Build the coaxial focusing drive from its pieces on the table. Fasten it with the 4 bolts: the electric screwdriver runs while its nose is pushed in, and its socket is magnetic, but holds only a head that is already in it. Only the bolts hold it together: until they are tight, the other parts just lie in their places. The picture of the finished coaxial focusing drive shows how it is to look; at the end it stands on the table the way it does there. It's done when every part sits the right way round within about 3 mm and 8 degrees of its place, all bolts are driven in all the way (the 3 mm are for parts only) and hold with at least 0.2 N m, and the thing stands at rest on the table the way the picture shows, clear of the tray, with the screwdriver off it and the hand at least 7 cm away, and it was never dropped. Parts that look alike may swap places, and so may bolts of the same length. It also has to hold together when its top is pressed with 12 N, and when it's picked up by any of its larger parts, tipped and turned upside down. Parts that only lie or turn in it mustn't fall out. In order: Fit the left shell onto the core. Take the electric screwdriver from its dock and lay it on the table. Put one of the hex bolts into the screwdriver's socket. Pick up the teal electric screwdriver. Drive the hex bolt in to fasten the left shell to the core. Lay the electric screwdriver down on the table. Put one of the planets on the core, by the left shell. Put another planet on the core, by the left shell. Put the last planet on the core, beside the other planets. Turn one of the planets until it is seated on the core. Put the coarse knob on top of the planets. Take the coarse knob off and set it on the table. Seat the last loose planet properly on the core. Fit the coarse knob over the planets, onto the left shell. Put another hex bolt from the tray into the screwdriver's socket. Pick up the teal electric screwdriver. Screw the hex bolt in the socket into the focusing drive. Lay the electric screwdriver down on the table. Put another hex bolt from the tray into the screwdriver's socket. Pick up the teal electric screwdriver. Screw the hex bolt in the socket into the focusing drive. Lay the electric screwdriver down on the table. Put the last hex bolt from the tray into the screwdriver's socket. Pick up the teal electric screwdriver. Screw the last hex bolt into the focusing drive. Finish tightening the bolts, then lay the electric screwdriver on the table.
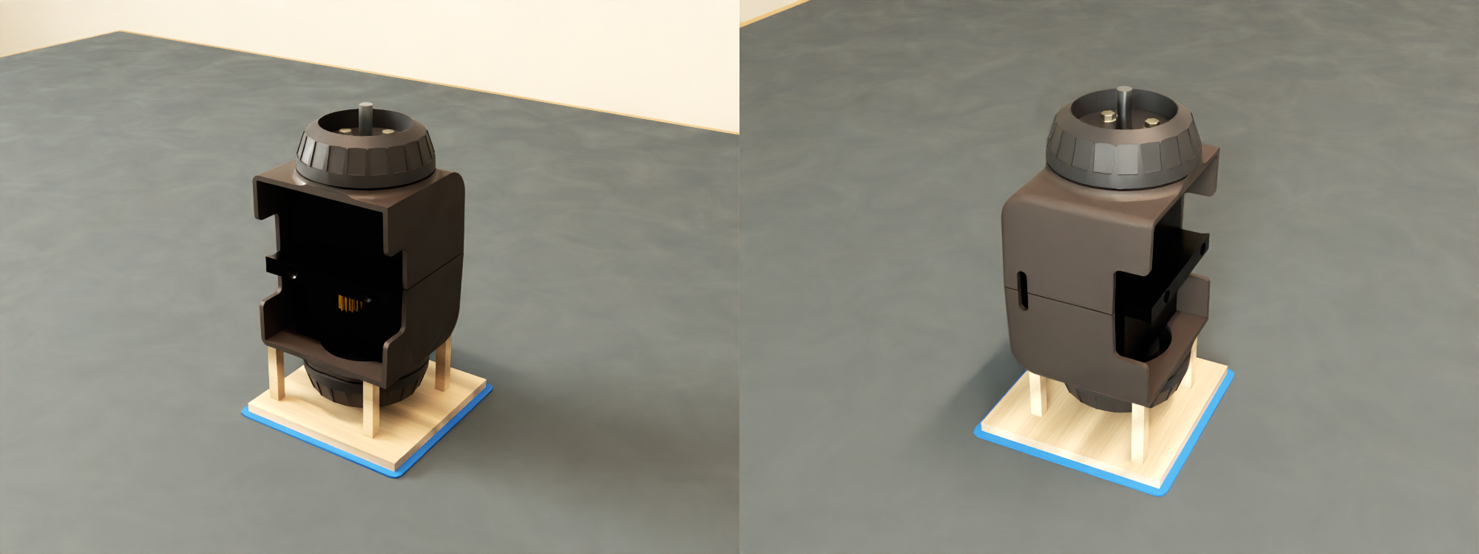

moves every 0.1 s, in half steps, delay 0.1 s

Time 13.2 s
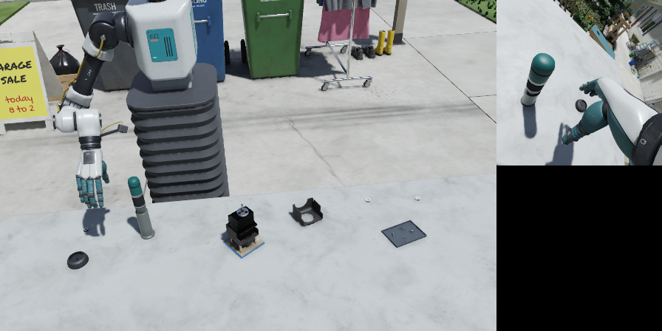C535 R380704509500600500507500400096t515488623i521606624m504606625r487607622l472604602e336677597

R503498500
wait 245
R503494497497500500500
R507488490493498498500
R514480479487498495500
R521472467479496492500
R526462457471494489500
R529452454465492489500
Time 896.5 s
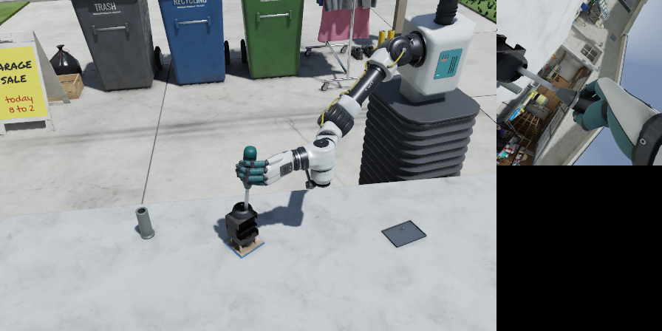C535 R492677492407503538462502407003t516546618i521558621m504570624r488570622l472572609e569686569

Rt502511496i499494499m500493498r500496499
Ri500493499m500494499r500496499l500498500
Rt502512495i500492498m500496499l500498500
Rt502513494i500490497m500497500r500498500
R503496503t502514494m500497500r500498500l500498500
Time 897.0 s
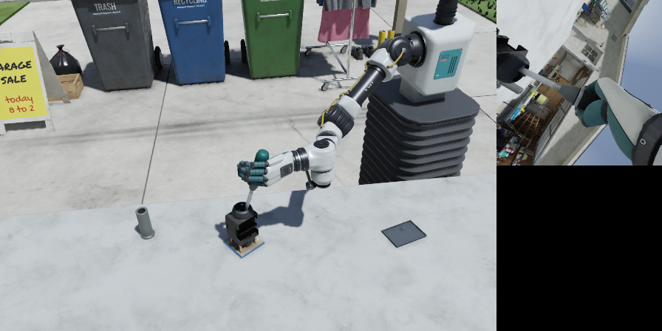C535 R492677492408503538462503408000t516549618i521557623m504562622r488565621l472570609e570687569

Rt503514493i499490497m500497500r500498500
Rt503515493i499489497r500498500l501498500
Rt503516492i499489496m500498500r500498500
Ri500488495r500498500
Rt504517491i500488495m500498500r500498500
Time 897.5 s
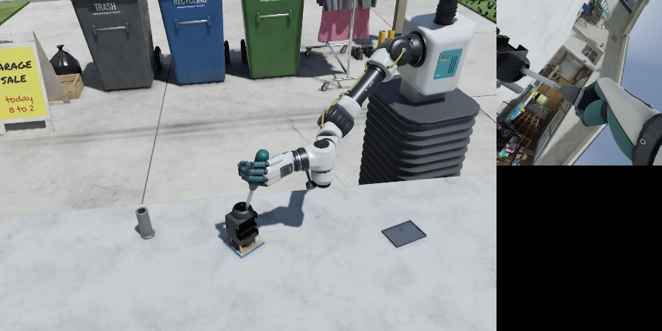C535 R492677492408503538462503408000t515549619i520557624m504558622r488562621l473569609e570687569

Rr500498500l500499500
Rt504518491r500498500
Rr500498500
Rm500499500r500498500
Ri499488495
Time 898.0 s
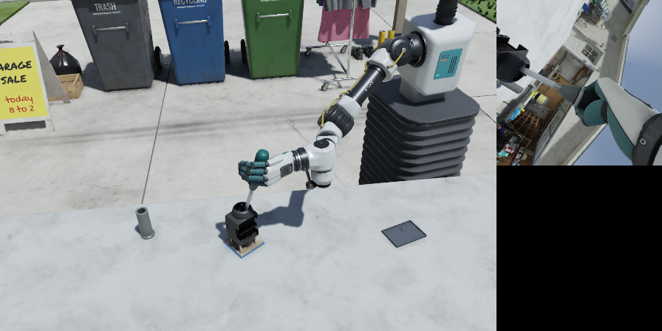C535 R492677492408502538462503408000t515549619i521556623m504557622r488559621l473569609e570687569

Rr500498500
hold
Rt504519490r500498500
Rr500498499
Rm500499499
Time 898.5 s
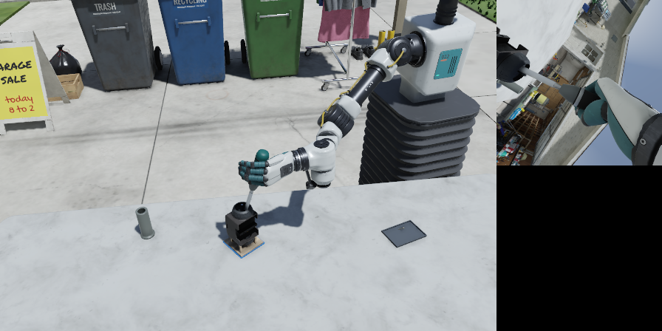C535 R492677492408502538462504408000t515549619i521556623m504557623r488556621l473569609e570687569

Ri499487495r500498500
hold
hold
Rr500498500
hold
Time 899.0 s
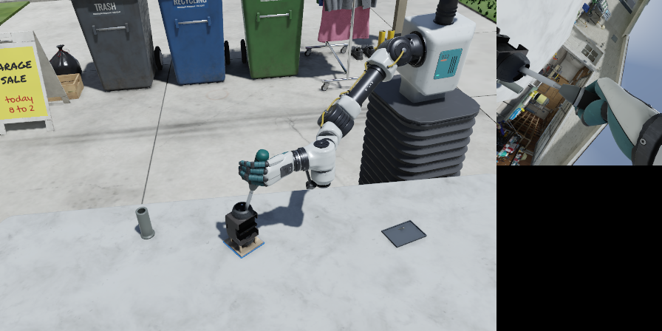C535 R492677492408502538462504408000t515549619i521556624m504556622r488554620l473569609e570687569

Rr500499500
Rt505520490r500502501
hold
Rm501499500
Rt505520489r500500499
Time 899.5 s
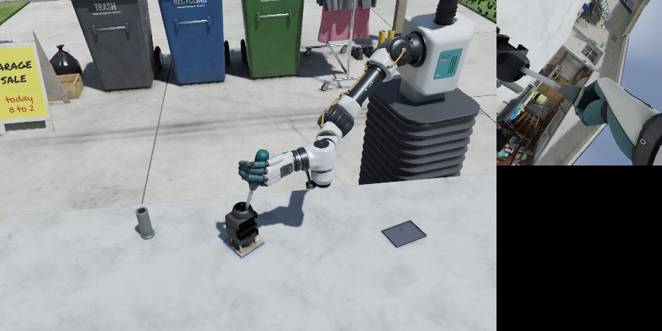C535 R492677492408502538462504408000t515549620i521556624m504556622r488554621l472569609e570687569

Rm500498500r500499499
Rt505521489r500498499
hold
Ri499486495
Rr500499500
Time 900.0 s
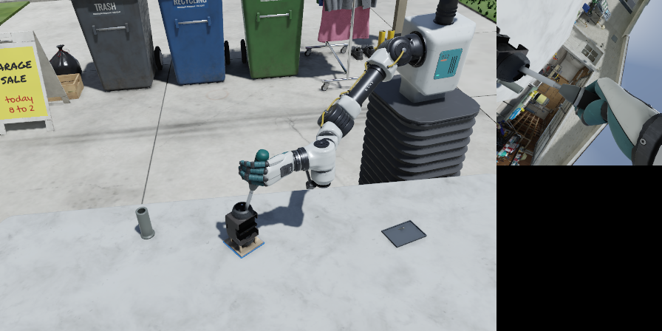C535 R492677492408502538462504408000t515549620i521556624m504555623r488553620l472569609e570687569

Rt505521488i498486494
hold
hold
hold
hold
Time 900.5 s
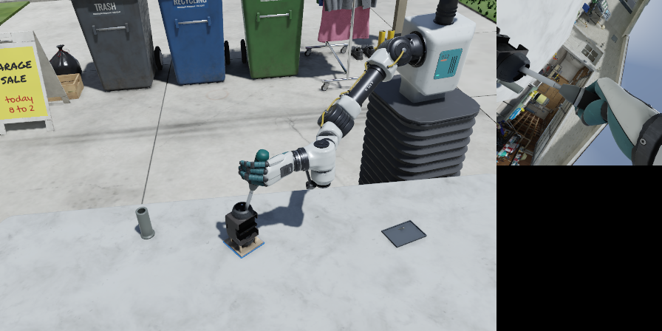C535 R492677492408502538462504408000t515549620i520556624m504555623r488552620l472569609e570687569

hold
Rl500499500
hold
Rt506522488
hold
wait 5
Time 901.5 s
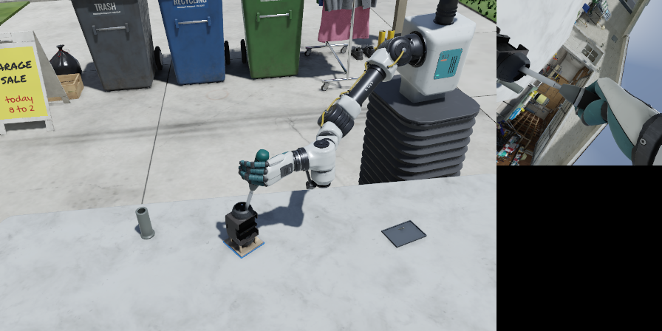C535 R492677492408502538462504408000t515549620i520556624m504555623r488552620l472569609e570687569

hold
hold
hold
Rl500499500
hold
hold
Rl500498500
hold
hold
Rt506522487
hold
hold
hold
Ri500485494
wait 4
